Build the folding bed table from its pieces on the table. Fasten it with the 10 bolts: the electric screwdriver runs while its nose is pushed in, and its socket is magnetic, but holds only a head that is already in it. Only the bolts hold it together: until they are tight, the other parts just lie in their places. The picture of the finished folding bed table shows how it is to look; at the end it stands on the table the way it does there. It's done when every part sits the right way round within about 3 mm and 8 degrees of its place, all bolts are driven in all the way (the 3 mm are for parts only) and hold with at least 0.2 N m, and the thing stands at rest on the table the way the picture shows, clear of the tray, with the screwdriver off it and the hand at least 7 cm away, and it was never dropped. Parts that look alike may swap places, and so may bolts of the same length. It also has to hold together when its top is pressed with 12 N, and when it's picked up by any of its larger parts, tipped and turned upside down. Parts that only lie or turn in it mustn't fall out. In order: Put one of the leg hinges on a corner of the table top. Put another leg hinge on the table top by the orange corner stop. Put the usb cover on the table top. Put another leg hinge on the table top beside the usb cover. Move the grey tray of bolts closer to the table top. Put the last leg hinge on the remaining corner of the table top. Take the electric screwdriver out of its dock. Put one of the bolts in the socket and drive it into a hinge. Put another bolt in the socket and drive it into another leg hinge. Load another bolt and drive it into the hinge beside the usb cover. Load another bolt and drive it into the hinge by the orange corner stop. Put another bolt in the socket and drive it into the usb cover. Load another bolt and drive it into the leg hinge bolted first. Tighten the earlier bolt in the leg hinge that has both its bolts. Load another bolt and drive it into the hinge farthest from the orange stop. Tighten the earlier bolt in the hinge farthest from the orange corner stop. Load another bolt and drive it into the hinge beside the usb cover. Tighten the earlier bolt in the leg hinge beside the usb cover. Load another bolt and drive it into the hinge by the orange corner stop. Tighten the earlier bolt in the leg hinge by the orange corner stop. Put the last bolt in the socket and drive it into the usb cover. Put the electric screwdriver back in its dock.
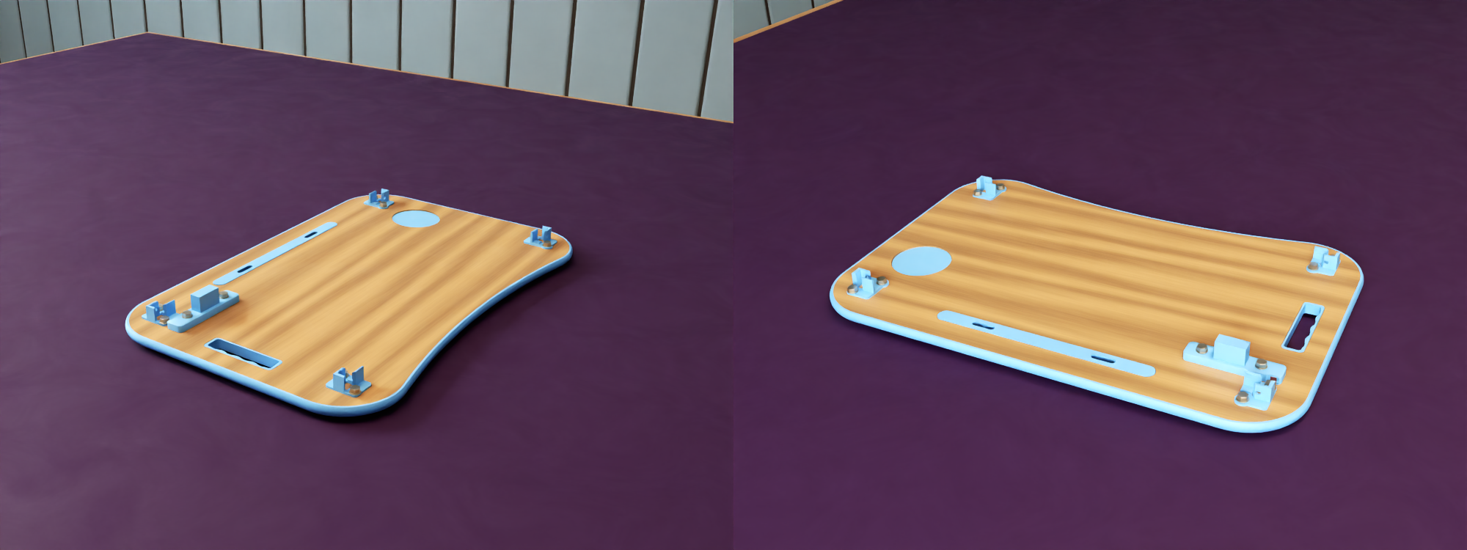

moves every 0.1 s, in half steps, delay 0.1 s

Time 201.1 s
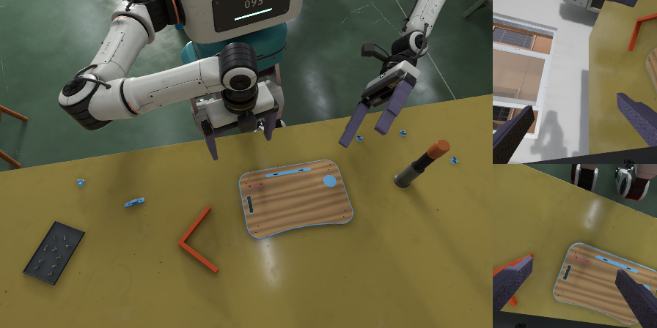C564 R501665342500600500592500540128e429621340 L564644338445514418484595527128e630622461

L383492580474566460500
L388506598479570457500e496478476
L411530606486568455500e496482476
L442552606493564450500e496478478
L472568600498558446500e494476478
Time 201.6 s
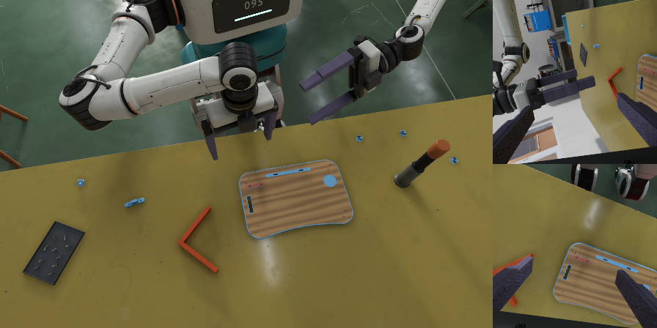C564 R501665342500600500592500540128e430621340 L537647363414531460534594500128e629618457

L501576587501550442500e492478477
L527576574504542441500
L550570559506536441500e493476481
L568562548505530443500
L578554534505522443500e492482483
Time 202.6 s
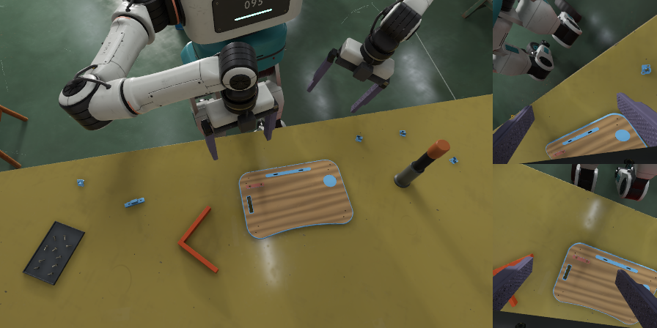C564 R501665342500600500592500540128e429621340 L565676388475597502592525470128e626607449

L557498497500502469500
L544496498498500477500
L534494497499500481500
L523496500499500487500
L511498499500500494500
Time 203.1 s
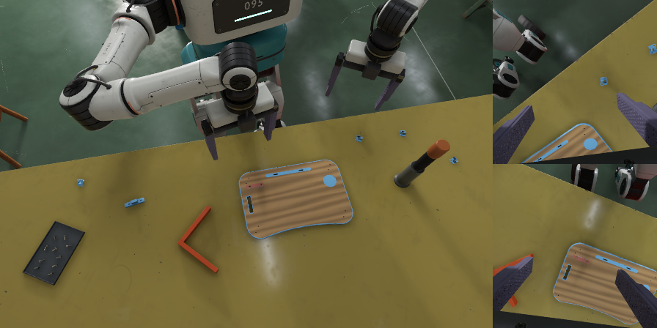C564 R501665342500600500592500540128e430622340 L578675387499600502595502469128e624604447

hold
hold
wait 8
L504502499
L512508495
L524520488500500500460
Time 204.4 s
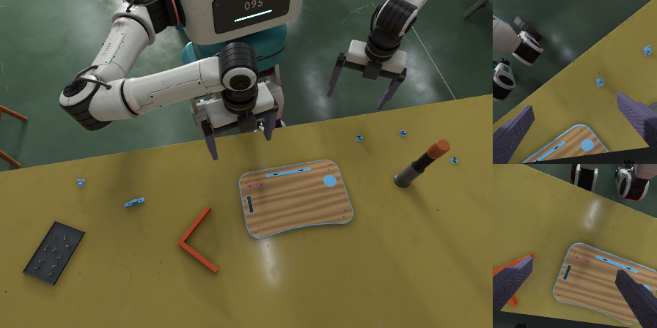C564 R501665342500600500592500540128e430622340 L579675387500600501595500469128e624604447

L541532480500500500460
L550542476500500500460
L552548477500500500460
L543550481500500500460
L529546485500500500460
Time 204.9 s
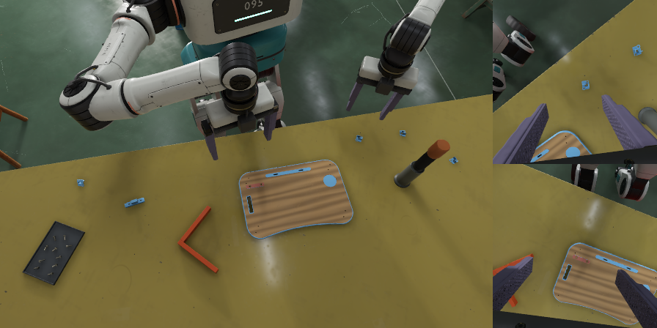C564 R501665342500600500592500540128e430622340 L590685382500600502595501469075e626609447

L517536492498500499476
L507524498
L500512500
L500504500
hold
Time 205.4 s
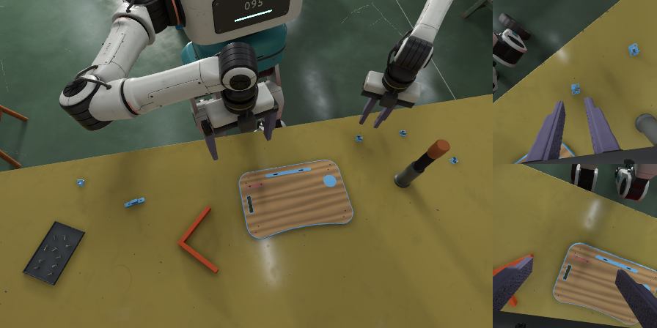C564 R501665342500600500592500540128e430622340 L594693380500600501595500469031e626613446

hold
L500500500
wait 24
L500506500
L500512500
L500524500
L501534498
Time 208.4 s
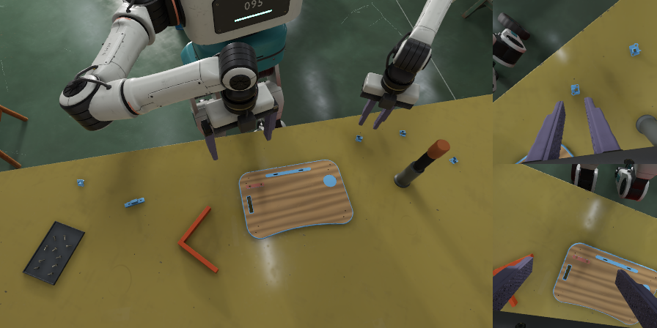C564 R501665342500600500592500540128e430622340 L594695380500600501595500469031e627614446

L502544499
L502550499
L501548498
L501542498
L500530500
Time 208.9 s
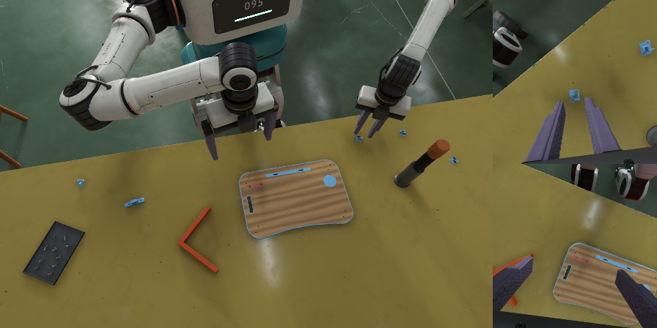C564 R501665342500600500592500540128e430622340 L594707380500600502595500469031e627618444

L500518500
hold
L500502500
hold
hold
hold
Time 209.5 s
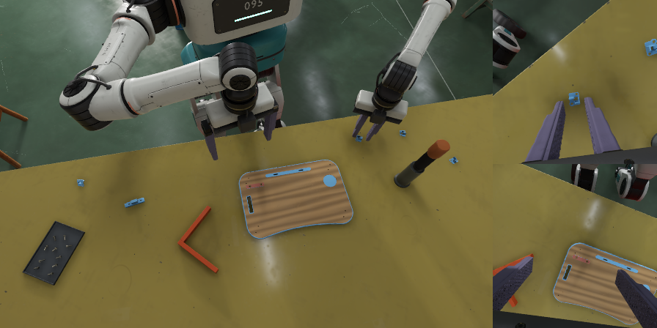C564 R501665342500600500592500540128e430622340 L594711380500600501595500469031e627620443

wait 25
L500502500
L502508501
L502516501500502500500
L499524502e498502491
L499524502
L500520500
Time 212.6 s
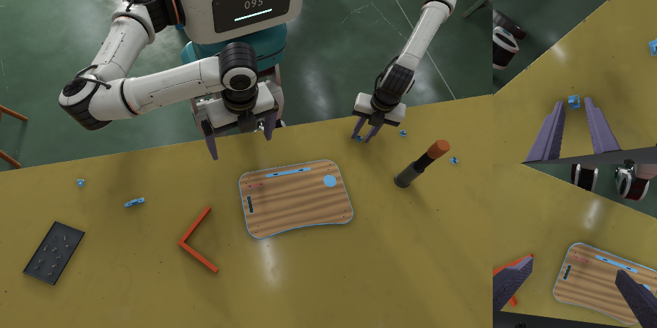C564 R501665342500600500592500540128e429621340 L595715380500600502595500468031e627621442

L499516502500500500492
L500508500
L500508500
L500508500500500500492
hold
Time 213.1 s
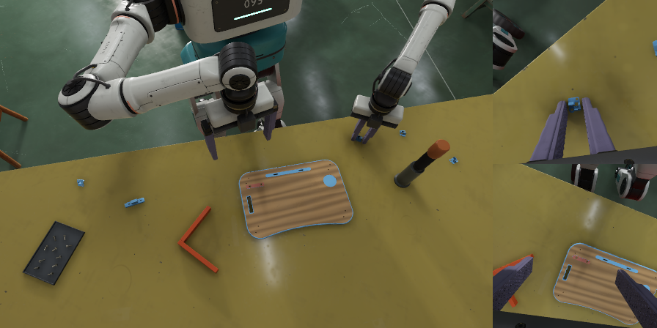C564 R501665343500600500592500540128e429621340 L595717380500600501595500468020e627622441

L500508500500500500495
L500508500
hold
hold
L500508500500500500497
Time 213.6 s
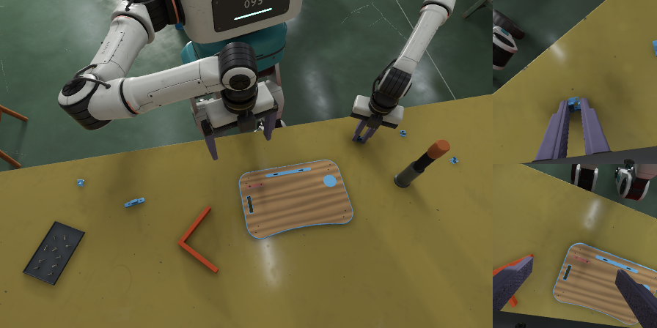C564 R501665343500600500592500540128e429621340 L594717380501600502595500468017e626622441

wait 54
R498502499500502500500 L500506500
R488506499500508500500 L500502500
R472510496500514500460e467492507 L500492500
R449516496500526500460e439482516 L500476500
R430520497500536500460 L498462499
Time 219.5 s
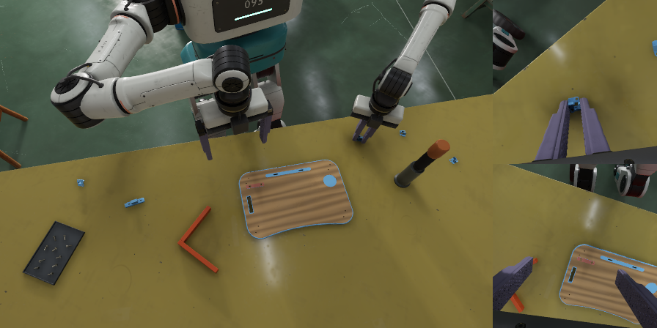C564 R497667342500600500595500532128e426621341 L595716380501600502595500468017e627621441

R416526497500544500460 L494458498
R408532495502550501460 L491458489500496500500
R406532495502550501460 L479466478500490500500
R406530495500550500469 L466478466500484500500
R406530495500550500500 L451490451500476500500
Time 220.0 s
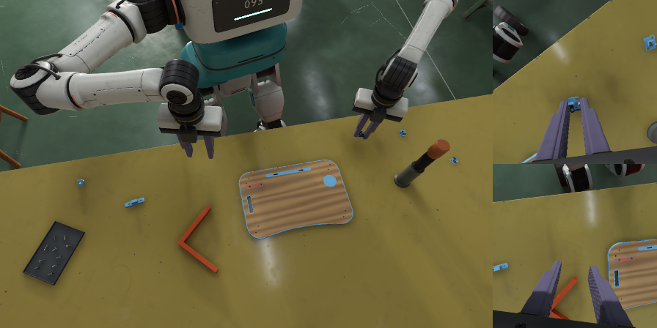C564 R473674341501600501599499489033e402623350 L591705377500600501596500473017e626618441

R406530495499550502500 L441498442500472500500e463490423
R408530495501550502500 L436500439500470500500
R408530495502550501500 L436500439500470500500
R406530495500550500500 L439504442498472499500
R406530495499550502500 L448508448498476499500
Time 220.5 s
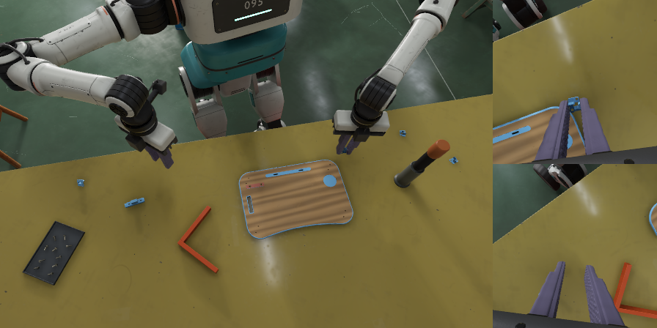C564 R448683339501600501583499444031e381628369 L574705361500600503600500500017e616616421

R406532495499550502500 L461516460498482501500
R406532495500550500500 L474522474498488501500
R406530495500550500500 L487526488
R408530495500550500500e476502566 L495526495500498500500
R406530495499550502500 L501520498e495506495
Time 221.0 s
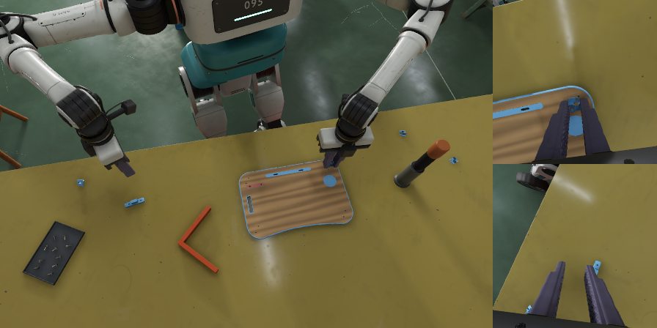C564 R422691338501600500547500412031e369628390 L566710353500600502599500512017e608619411

R405530492499550502500 L500512500
R407530493500550500500e490498545
R406530495500550500500
R406530495499550502500
R410530496499548502500 L500500500
